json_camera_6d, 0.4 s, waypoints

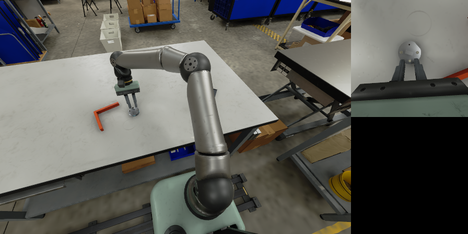R -230 -63 698, 9 84 53, -97 20 -15, 21. Base. Camera 549, 0 -60 -80
{"arm": {"position": [-0.230, -0.063, 0.698], "rotation": [0.239, 0.500, -0.833, -0.967, 0.204, -0.155], "gripper": 0.021}, "base": [0.000, 0.000, 0.000]}

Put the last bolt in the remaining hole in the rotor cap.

{"arm": {"position": [-0.230, -0.066, 0.698], "rotation": [0.239, 0.500, -0.833, -0.967, 0.204, -0.155], "gripper": 0.011}, "base": [0.000, 0.000, 0.000]}
